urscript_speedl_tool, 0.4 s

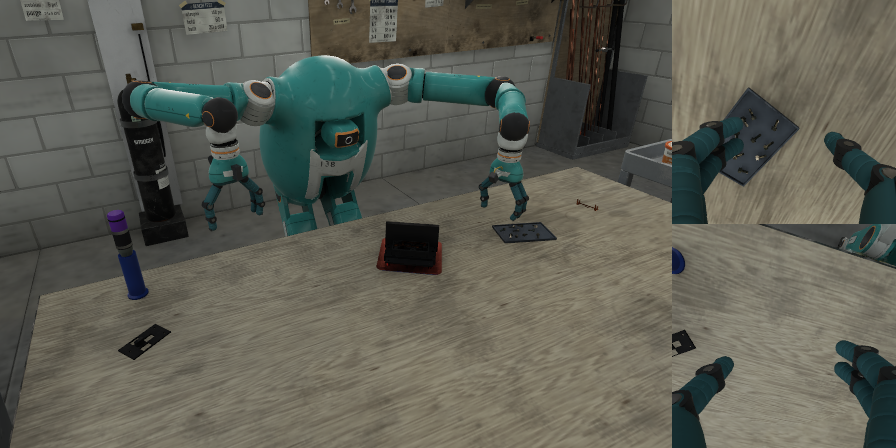R -248 480 951, 0 100 0, 74 0 67, 99, tips 0 -59 145, 12 58 147, -12 58 147. L 441 585 1161, -1 100 2, -67 -3 75, 79, tips 0 49 146, 12 -48 147, -12 -48 147. Base. Camera 664, -1 47 88, 100 3 0

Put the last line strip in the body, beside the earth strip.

speedl(in_tool([0.000, 0.000, 0.000, 0.00, 0.00, 0.00]), a=5) # right
rq_move(53) # right
set_thumb([0.000, 0.000, 0.000]) # right
set_index([0.000, 0.000, 0.000]) # right
set_middle([0.000, 0.000, 0.000]) # right
speedl(in_tool([-0.145, -0.068, 0.034, 0.03, 0.04, 0.44]), a=5) # left
rq_move(93) # left
set_thumb([0.000, 0.000, 0.000]) # left
set_index([0.000, 0.000, 0.000]) # left
set_middle([0.000, 0.000, 0.000]) # left
set_base([0.000, 0.000, 0.000])
